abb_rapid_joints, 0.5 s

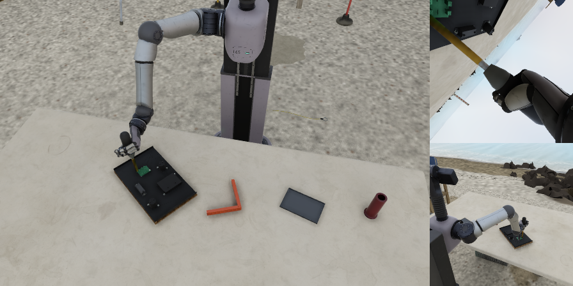R joints 112 34 2 87 -31 57 -83, 634 -367 173, 75 -63 -20, 65 76 2, 0, tips 13 34 101, 17 38 104, 4 34 101, -11 39 102. Torso joints 802. Base. Camera 1311 155 1125, -64 -15 -76, -21 98 -1
MoveAbsJ [111.7,33.6,1.5,87.3,-31.2,56.8,-83.1], vmax, fine, tool0;
g_MoveTo 0.0;
Set_thumb [12.5,34.2,100.6];
Set_index [17.4,38.3,103.7];
Set_middle [3.9,33.8,101.2];
Set_ring [-10.8,38.6,102.5];
Set_torso [801.8];
Set_base [0.0,0.0,0.0];

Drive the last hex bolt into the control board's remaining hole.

MoveAbsJ [110.6,33.5,1.8,86.2,-31.4,57.0,-82.7], vmax, fine, tool0;
Set_thumb [16.7,51.6,93.1];
Set_index [14.4,12.3,85.7];
Set_middle [3.9,30.1,99.0];
Set_base [0.0,-0.1,0.0];
